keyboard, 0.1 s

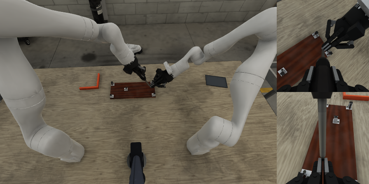R 99 734 537, -74 65 -17, -22 0 97, 2. L 9 593 515, 43 90 13, 79 -30 -54, 28. Camera 813, 0 84 55, 100 0 0

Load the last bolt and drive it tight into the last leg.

R> x2 L> i2 e5 j1 x28
